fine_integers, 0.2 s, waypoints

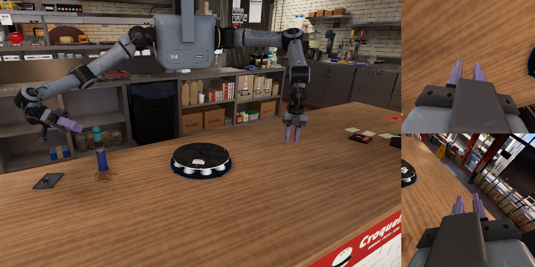R 526 -493 289, 63 78 -7, 59 -41 70, 23. L 522 398 148, 6 -3 -100, -46 -89 0, 28. Base. Camera 1417 -244 597, -90 21 -38, 23 97 0
52625,-49287,28914,-15121,-16568,-20820,2348,52199,39807,14751,30336,-7389,1018,2803,0,0,0

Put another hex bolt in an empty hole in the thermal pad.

51537,-51936,27468,-17031,-15221,-20254,2348,52194,39794,14719,30339,-7388,1012,2803,7,3,1
